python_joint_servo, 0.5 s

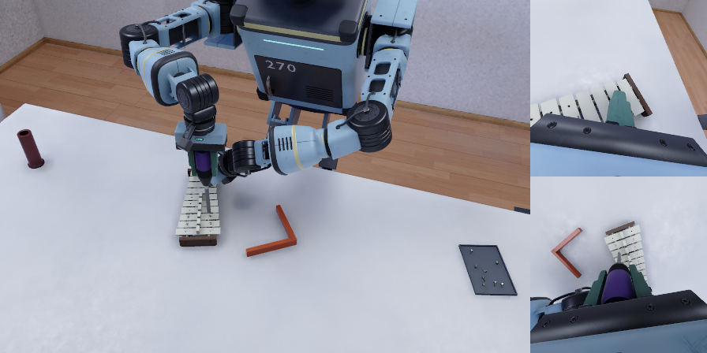R joints 125 20 -89 79 -87 92 -137, 582 -90 194, 4 1 -100, 26 -96 0, 38. L joints 109 6 -105 81 120 -33 128, 452 -169 45, -18 -73 -66, -97 25 0, 0. Torso joints 376. Base. Camera 1372 341 965, -70 -25 -67, -33 94 0
right.servo_j([2.183, 0.353, -1.559, 1.379, -1.516, 1.602, -2.383])
right.gripper.move(0.038)
left.servo_j([1.900, 0.110, -1.832, 1.414, 2.094, -0.580, 2.231])
left.gripper.move(0.000)
torso.move(0.376)
base.move(0.000, 0.000, 0.000)

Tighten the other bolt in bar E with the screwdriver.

right.servo_j([2.160, 0.353, -1.567, 1.383, -1.533, 1.580, -2.378])
right.gripper.move(0.001)
left.servo_j([1.894, 0.102, -1.842, 1.403, 2.089, -0.583, 2.232])
